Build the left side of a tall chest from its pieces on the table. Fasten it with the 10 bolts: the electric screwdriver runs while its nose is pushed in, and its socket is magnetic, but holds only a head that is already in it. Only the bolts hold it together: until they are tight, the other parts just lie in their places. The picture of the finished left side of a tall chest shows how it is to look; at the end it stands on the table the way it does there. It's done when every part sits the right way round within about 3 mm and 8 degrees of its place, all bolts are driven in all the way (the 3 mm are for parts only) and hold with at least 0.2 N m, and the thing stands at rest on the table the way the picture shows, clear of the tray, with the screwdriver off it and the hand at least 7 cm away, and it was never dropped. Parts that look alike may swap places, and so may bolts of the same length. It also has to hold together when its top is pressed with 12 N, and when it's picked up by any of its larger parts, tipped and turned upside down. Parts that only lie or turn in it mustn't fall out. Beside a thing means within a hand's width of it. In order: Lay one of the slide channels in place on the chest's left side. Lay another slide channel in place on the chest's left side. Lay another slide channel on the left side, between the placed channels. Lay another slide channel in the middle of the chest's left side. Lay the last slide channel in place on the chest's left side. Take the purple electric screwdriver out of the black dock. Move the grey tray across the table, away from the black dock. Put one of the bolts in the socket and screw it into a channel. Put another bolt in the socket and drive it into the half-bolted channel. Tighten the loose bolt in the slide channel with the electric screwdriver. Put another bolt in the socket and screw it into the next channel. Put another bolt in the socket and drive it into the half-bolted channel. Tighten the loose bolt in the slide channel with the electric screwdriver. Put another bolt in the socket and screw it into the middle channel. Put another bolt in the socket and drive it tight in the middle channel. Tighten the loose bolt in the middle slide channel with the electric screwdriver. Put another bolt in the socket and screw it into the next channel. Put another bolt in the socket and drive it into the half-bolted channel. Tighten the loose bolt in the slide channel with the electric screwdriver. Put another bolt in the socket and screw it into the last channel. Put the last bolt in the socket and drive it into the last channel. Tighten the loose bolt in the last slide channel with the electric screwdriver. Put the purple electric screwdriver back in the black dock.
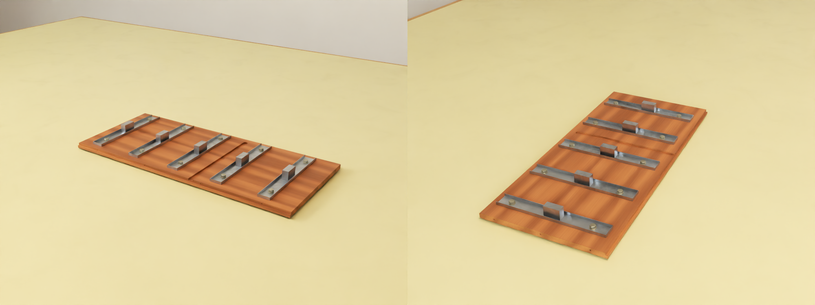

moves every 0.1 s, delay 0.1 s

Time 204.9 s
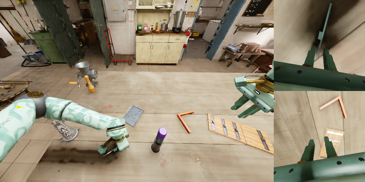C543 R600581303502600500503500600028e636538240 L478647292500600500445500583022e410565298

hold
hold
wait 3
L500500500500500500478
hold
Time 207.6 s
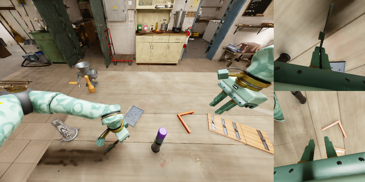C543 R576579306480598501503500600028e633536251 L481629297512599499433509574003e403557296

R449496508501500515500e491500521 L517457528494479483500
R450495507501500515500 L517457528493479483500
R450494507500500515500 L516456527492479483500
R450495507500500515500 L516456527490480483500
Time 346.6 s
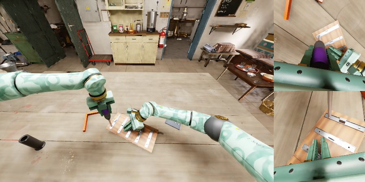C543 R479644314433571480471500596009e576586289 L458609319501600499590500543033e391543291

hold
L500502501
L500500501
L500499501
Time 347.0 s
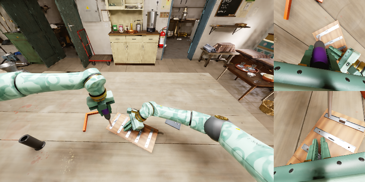C543 R479644314433571480471500596009e576586289 L458609319501600499590500543033e391542291

hold
hold
hold
hold
hold
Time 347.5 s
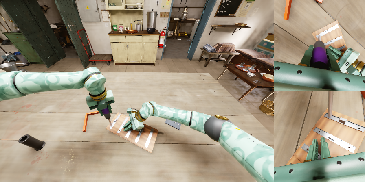C543 R479644314433571479471500596009e576586289 L458608319501600499590500543033e391542291

hold
hold
hold
hold
hold
hold
hold
hold
hold
hold
hold
L500500500
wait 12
L499499500
hold
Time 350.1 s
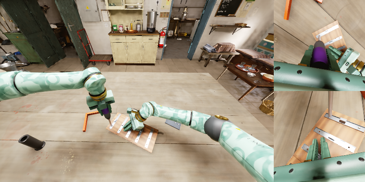C543 R479644314433571479471500596009e576586289 L458608319501600499590500543033e391542291

L499498500
L499498500
L499499500
L499500500
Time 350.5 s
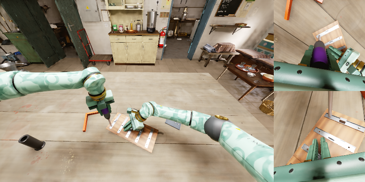C543 R479644314433571479471500596009e576586288 L457608319501600499590500543033e391542291

L500501500
L500500500
hold
hold
hold
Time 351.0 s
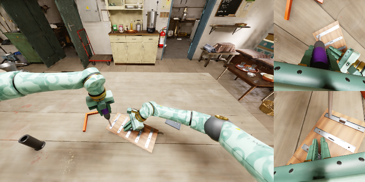C543 R479644314433571479471500596009e576586288 L457608319501600499590500543033e391542291

hold
hold
hold
hold
hold
hold
hold
L500500501
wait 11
L499501500
L500503500e499506499
L500506500
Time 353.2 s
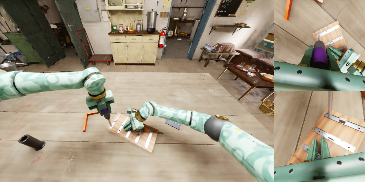C543 R479644314433571479471500596009e576586289 L457608319501600499590500543033e391542291

L500506500
hold
hold
hold
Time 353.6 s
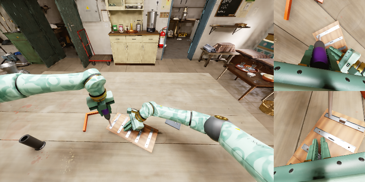C543 R479644314433571480471500596009e576586289 L457609319500600499590500543033e391544291

hold
L499504500
hold
hold
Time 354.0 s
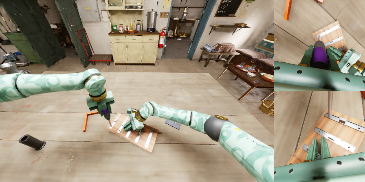C543 R479644314433571480471500596009e575586289 L457609319501600499590500543033e391544291

hold
hold
hold
L500504500
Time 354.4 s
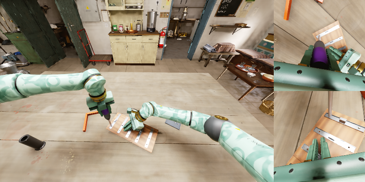C543 R479644314433571480471500596009e576586289 L457609319501600499590500543033e391544291

hold
hold
hold
hold
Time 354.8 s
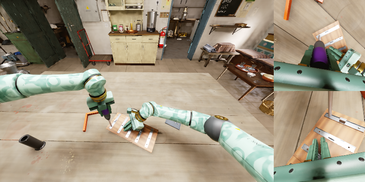C543 R479644314433571480471500596009e576586289 L457610319500600499590500543033e391544291

hold
hold
L499504500
hold
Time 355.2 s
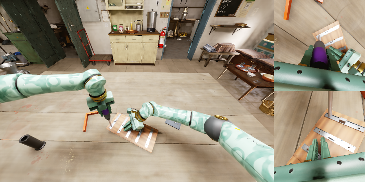C543 R479644314433571480471500596009e576586289 L457610319500600499590500543033e391544291

hold
hold
hold
hold
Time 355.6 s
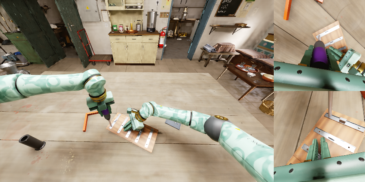C543 R479644314433571480471500596009e576586289 L457610319501600499590500543033e391544291

L500504500
hold
hold
hold
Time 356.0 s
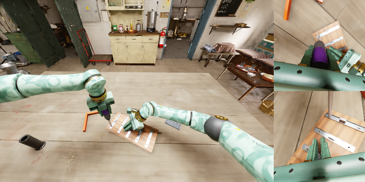C543 R479644314433571480471500596009e576586289 L457610319500600499590500543033e391544291

hold
hold
hold
hold
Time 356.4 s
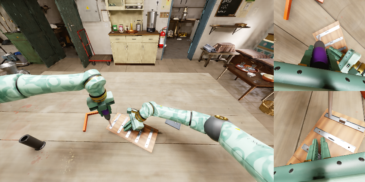C543 R479644314433571480471500596009e576586289 L457610319500600499590500543033e391544291

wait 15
L500500500
L500494500
L500489499
L499485500
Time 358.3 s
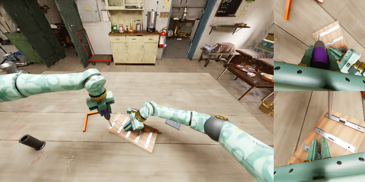C543 R479644314433571479471500596009e576586289 L457609319500600499590500543033e391544291

L502486506
L507492515
L512497526
L515499534
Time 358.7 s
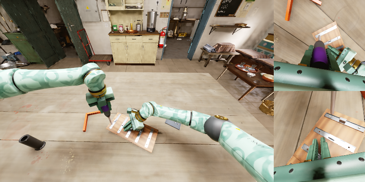C543 R479644314433571479471500596009e576586289 L458604322501600499590500543033e393541292

L516501536
L516504532
L512506522
L506507512
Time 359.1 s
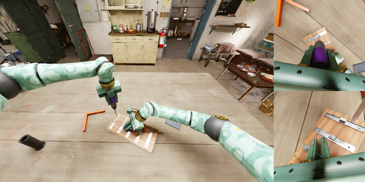C543 R479644314433571479471500596009e576586288 L465605335501600498590500543033e403541298

L502507505
L500506502
L500506500
L500507500
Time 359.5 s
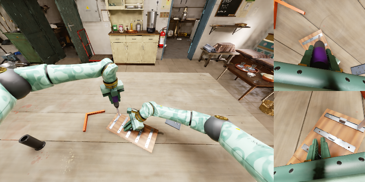C543 R479644314433571479471500596009e576586288 L467608339501600499590500543033e406543300

L500508500
hold
L499505500
hold
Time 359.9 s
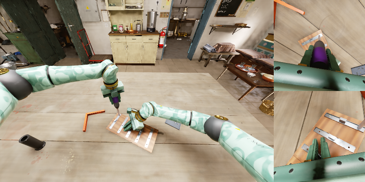C543 R479644314433571480471500596009e576586289 L467610339501600499590500543033e406544300

hold
hold
hold
hold
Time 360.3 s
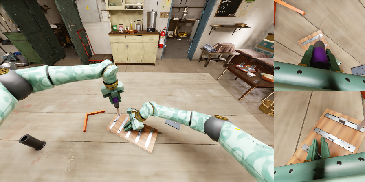C543 R479644314433571480471500596009e575586289 L467610339501600499590500543033e406544300

hold
L500503500
hold
L500504500
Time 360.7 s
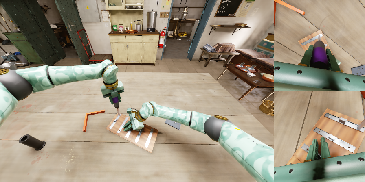C543 R479644314433571480471500596009e576586289 L467610339501600499590500543033e406544300

hold
hold
hold
hold
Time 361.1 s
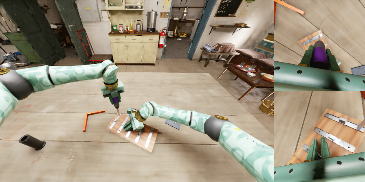C543 R479644314433571480471500596009e576586289 L467610339500600499590500543033e407544300

hold
hold
hold
hold
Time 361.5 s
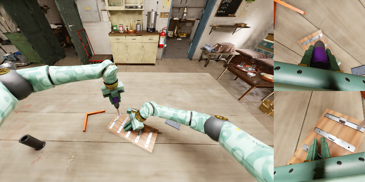C543 R479644314433571480471500596009e576586289 L467610339500600499590500543033e407544300

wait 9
L500497500
L500488499
L500482499
L500477500
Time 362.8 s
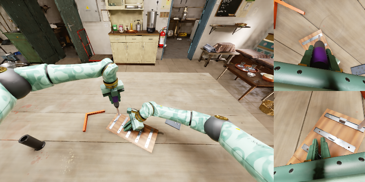C543 R479644314433571479471500596009e576586288 L467607339501600499590500543033e406543300

L500485500
L500494500
L500499500
hold
hold
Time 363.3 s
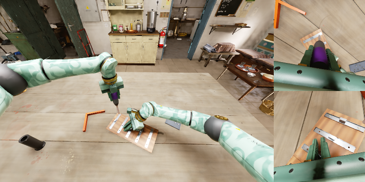C543 R479644314433571479471500596009e576586288 L467602339501600499590500543033e406539300

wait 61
R500504499 L500497500
R500499499 L501494499
R501494499499501498500 L504489497
R504487499496505497500 L511484491
